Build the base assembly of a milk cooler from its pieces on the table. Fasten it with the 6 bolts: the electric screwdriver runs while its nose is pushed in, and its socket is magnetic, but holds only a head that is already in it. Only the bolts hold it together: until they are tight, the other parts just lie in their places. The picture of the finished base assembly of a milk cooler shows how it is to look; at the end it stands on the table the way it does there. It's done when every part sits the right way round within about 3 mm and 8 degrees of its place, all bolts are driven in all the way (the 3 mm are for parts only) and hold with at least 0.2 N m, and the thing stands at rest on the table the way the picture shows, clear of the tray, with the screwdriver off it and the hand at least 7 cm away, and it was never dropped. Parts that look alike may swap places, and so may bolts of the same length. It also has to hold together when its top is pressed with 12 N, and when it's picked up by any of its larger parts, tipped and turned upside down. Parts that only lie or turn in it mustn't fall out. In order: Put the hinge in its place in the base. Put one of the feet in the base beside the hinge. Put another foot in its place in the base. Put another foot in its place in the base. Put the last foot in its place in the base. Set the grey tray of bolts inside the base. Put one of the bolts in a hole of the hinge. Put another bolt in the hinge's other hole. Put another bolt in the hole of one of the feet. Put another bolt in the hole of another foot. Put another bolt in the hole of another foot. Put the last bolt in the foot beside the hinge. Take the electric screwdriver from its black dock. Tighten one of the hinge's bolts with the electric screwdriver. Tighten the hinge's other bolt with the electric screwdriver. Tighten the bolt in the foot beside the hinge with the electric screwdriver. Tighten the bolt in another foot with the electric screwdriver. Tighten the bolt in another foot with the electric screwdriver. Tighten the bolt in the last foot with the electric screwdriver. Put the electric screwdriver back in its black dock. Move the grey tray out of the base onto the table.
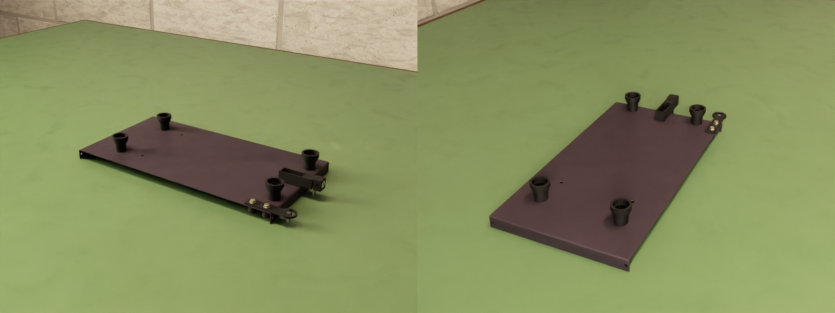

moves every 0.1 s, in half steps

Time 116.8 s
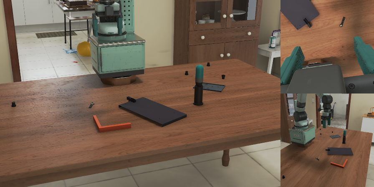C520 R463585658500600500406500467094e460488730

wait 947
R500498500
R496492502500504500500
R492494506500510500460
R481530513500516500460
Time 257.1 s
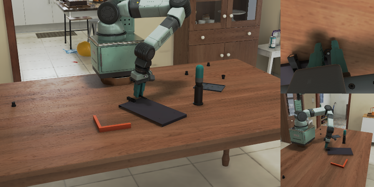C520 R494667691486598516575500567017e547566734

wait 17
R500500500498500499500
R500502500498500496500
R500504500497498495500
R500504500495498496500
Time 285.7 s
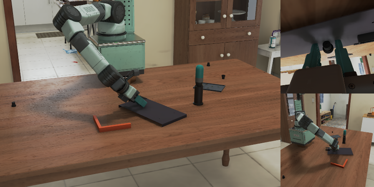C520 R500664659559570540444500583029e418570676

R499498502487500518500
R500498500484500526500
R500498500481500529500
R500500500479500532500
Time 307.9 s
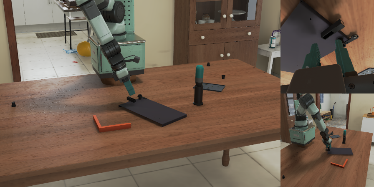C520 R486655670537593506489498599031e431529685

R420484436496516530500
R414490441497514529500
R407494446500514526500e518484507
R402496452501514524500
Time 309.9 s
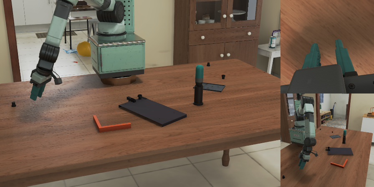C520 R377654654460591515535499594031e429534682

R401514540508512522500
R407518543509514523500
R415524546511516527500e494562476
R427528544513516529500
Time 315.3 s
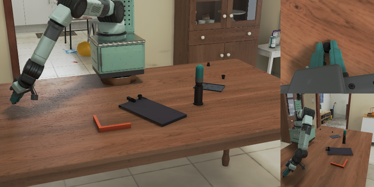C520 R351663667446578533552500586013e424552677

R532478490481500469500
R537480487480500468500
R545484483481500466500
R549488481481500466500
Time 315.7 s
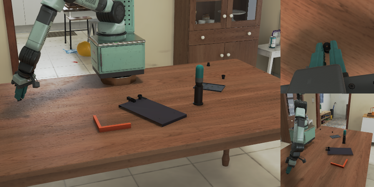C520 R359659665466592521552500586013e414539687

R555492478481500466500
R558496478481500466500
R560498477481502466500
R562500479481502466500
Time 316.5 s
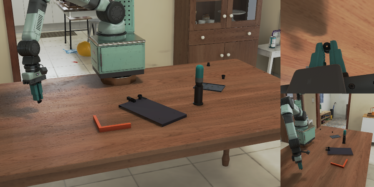C520 R384657655513599493552500586013e394535707

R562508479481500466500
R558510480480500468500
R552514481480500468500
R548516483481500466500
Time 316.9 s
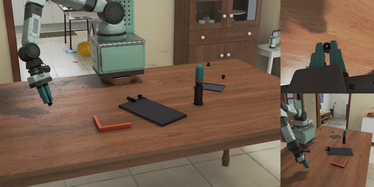C520 R396659650535591479551500586013e384544716

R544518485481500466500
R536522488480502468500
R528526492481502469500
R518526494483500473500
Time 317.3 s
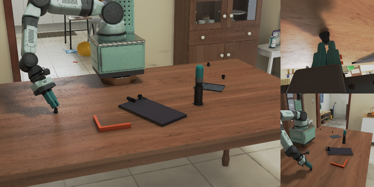C520 R403663647555577466552500585001e374561725

R516528500491498482500
R517532498495500491500
hold
R500500500500500500514
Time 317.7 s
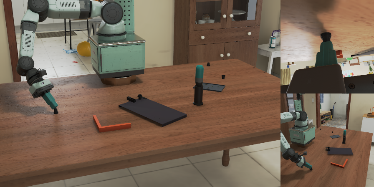C520 R403664647560571463552501585000e372567729

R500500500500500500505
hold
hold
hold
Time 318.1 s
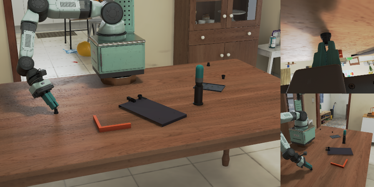C520 R403664647560571463552501585000e372567729

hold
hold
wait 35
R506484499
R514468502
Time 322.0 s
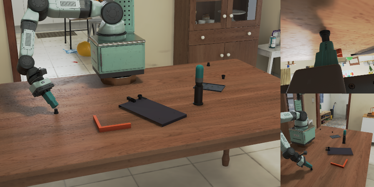C520 R404661647560571463552501585000e372566729

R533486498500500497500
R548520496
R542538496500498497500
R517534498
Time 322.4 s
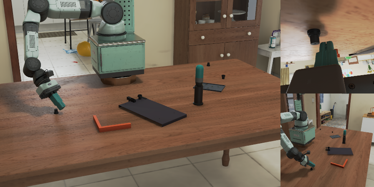C520 R411665646561570463551500586000e373567727

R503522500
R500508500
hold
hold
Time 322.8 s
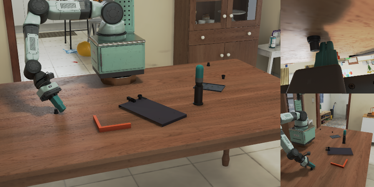C520 R412667646561570463551500586000e373569726

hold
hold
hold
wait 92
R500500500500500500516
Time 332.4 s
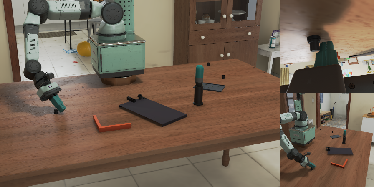C520 R412667646561570463551500586000e373569727

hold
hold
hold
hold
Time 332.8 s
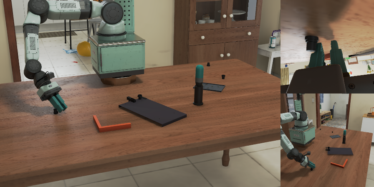C520 R412666647562570463551500586015e373569727

R496486499
R490468500500500500517
R470468501
R448484503502500501500e496496515
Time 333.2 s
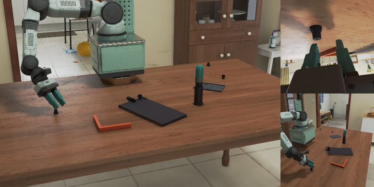C520 R407661647561570463551500586032e373565728

R453510503
R477532502
R496530502
R500512500
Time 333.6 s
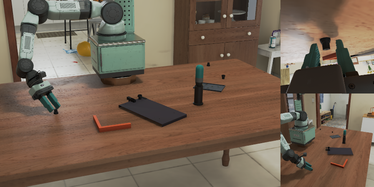C520 R403666647561570464551500586032e372569729

hold
hold
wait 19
R500504497
R499508494502500501468
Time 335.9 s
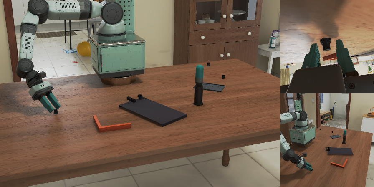C520 R403666647561570463551500586032e372570728

hold
hold
R500500500
hold
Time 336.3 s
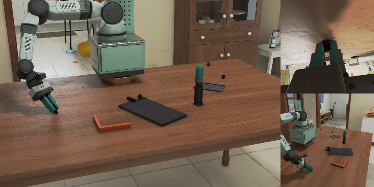C520 R403667646561571464551500586013e373570727

hold
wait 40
R500494500500500503500
R500482500505498507500
R503476500510496513500
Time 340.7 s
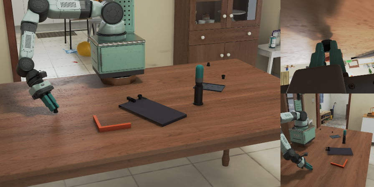C520 R403665646558574466551499586013e373567726

R508478499513492521500
R516482500515490528500
R521484499516490531500
R526486500516490534500
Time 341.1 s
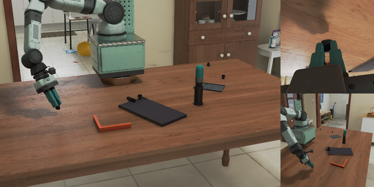C520 R406661646544587478545500589013e382551715

R528490500516490534500
R531490500516490534500
R533494501514492533500
R536494501514490533500
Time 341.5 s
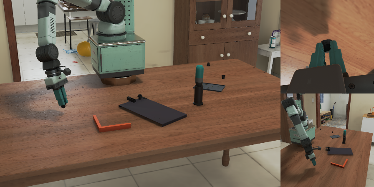C520 R414659646522597491539500592013e400536700

R537496502514490533500
R537496502513490534500
R538498501512490536500
R537502499512490536500e629488451
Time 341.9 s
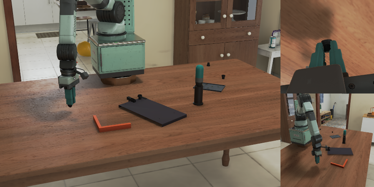C520 R422659646497600501532500595013e426529686

R536504501510490535500
R538504501510490535500
R536504501510490535500
R534508500509490536500
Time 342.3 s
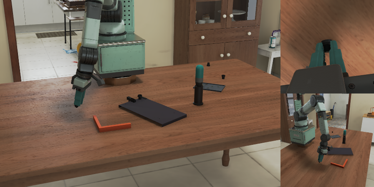C520 R429660646472596508525500597013e453530679

R533510501507490535500
R533510501507490535500
R527512502506490536500
R523514501506490536500
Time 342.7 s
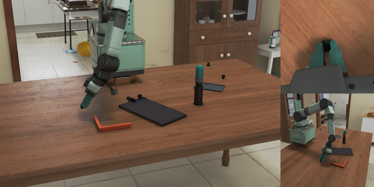C520 R436662647447584509517500598013e480539677

R518518500506490536500
R514518499504490532500
R510518500502492525500
R504516501502496517500
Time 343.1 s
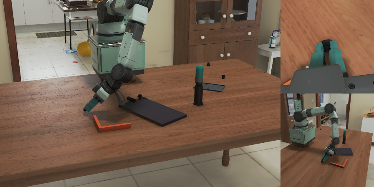C520 R438666647430571508512500599013e497552678

R502514501
hold
R500502500
hold
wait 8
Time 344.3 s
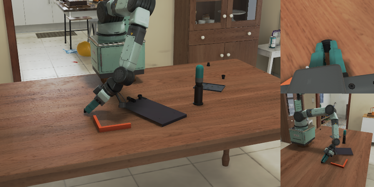C520 R438667647429570508511500599013e499556678

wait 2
R500502500500498500516
hold
R500500500500500500500
hold
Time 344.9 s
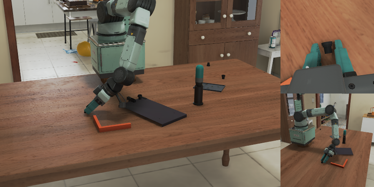C520 R438667647429570508511500599029e499556678

hold
R500500500499500494500
R500498500499500486500
R499498502498500475500
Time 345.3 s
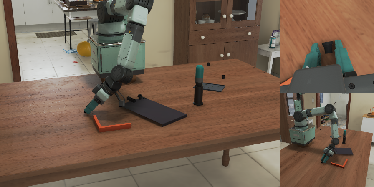C520 R438667647434574507511500599029e497553678

R499500502497500469500
R500500500495502465500
R501500498497500463500
R500498497497500463500
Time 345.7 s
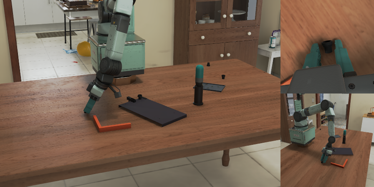C520 R438667647455589505511500599029e482542676

R499498502497500463500
R499500502496500461500
R500500500496500461500
R500500500497502463500
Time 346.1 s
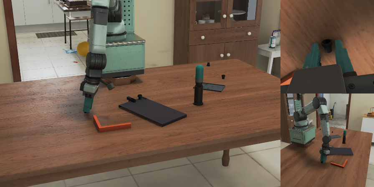C520 R438667647482598502511500599029e458534676

R499500502497502463500
R499500502495500462500e353504526
R498502499496500461500
R498502499496500461500
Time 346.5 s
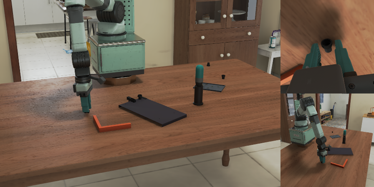C520 R438667647509600499511500599029e429535682

R498500499495500462500
R499500502497500463500
R500502500498500462500
R500502500496500461500
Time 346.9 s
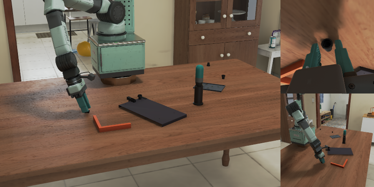C520 R438667647536593496511500599029e403544692

R500502500495500462500
R500502500495500462500
R500502500497500463500
R500502500497500469500
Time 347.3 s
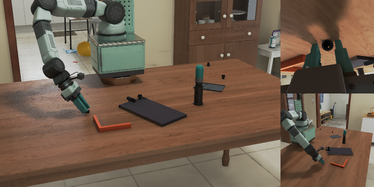C520 R437667647559580493511500599029e386560704

R500502503498500475500
R499502502498500483500
hold
R501500498
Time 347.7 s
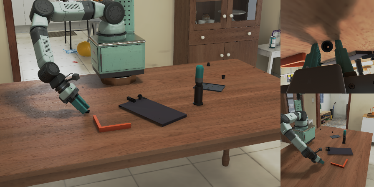C520 R437667647567574493511500599029e382568709

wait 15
R500500500500500500471
hold
hold
hold
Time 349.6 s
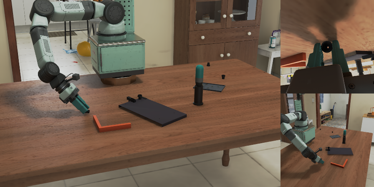C520 R437667647567574493511500599020e382568709

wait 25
R500498500
R503488500499500504500
R506474499501498511500e509462492
R518466494502494520500
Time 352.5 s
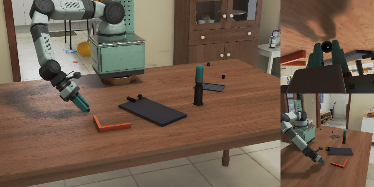C520 R438665647564577493511500599020e383564708

R533464488503492528500
R551468485503492534500
R562472484502492535500
R572474479501490537500
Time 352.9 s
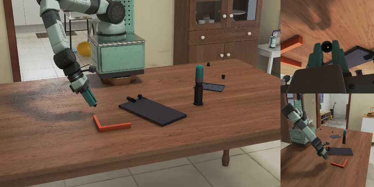C520 R448658644545589498505500600020e399545695

R584476474501490537500
R590482473499492536500
R594486474499492536500
R591490474498492534500e659472465
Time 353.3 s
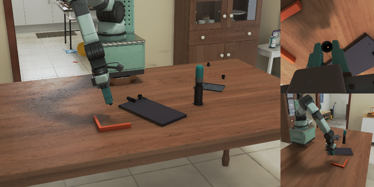C520 R464654639523597500499501600020e432531682

R594492474498490534500
R589496475498492534500
R591496474496492533500
R593500473496490533500
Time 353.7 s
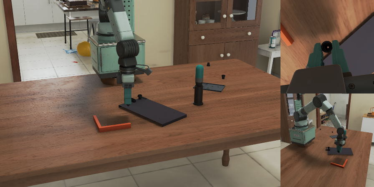C520 R486652632495600498492501600020e465531679

R591504474495490535500
R591506474493490536500e621552507
R582508477495490535500
R573516480495490535500
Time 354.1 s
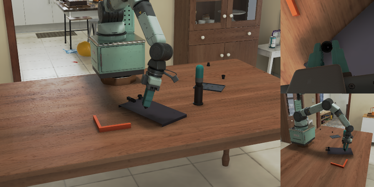C520 R505653626470595494484501599020e491541679

R567522482492490535500
R554530488492490535500
R539532491492492532500
R522530495495494522500
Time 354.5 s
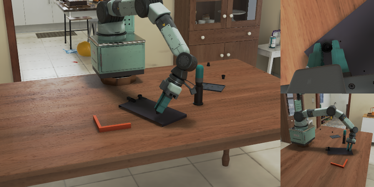C520 R517659623448584487478501597020e509560683

R510528498497496513500
R501518498
R502508501499498502500
hold
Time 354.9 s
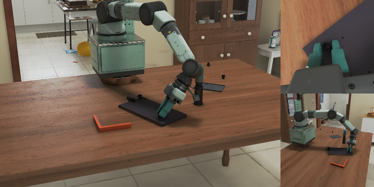C520 R518663623443581484476502597020e512566684

hold
hold
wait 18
R498502499
hold
